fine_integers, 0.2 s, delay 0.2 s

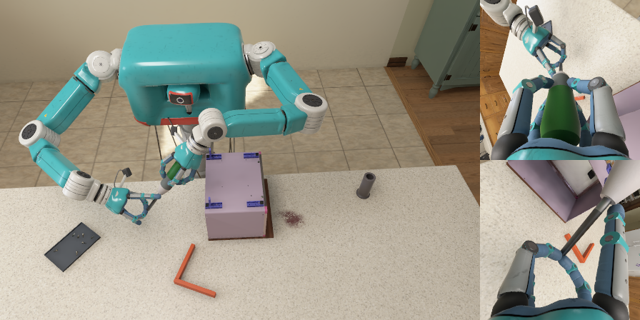R 501 -115 118, 9 83 -55, 100 -7 6, 0, tips 0 -5 110, 85 0 117, 0 6 111, -76 0 122. L 473 -26 242, 20 -60 -77, -97 0 -24, 29, tips 0 23 122, 21 0 123, 0 -19 122, -21 0 122. Base. Camera 1139 148 1088, -65 2 -76, 5 100 -1
50119,-11515,11831,-16838,-16222,-9622,0,0,-548,11050,8512,0,11743,0,581,11062,-7554,0,12196,47286,-2551,24212,18443,-19996,8833,2885,0,2337,12212,2130,0,12280,0,-1888,12221,-2142,0,12241,0,0,0

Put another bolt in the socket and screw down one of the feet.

50161,-11446,11801,-15648,-16717,-7078,0,0,-49,10678,8448,0,11742,0,-320,10257,-7557,0,12198,47365,-2616,24153,18428,-19968,8855,1420,0,-67,10906,-1770,-600,9380,-200,1911,9223,1759,-600,9438,-7,0,-1
